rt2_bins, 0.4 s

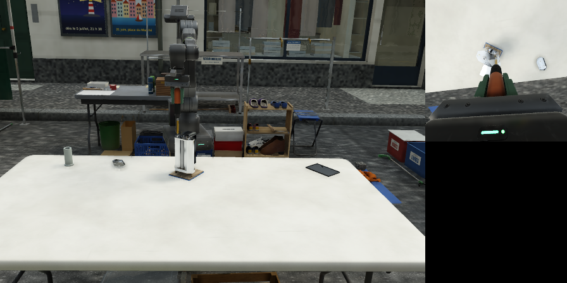R 501 -136 1136, 0 0 -100, -27 -96 0, 30. Base. Camera 2268 -432 1518, -92 25 -31, 25 97 2

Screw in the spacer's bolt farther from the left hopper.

0 130 128 128 128 129 128 254 128 128 128
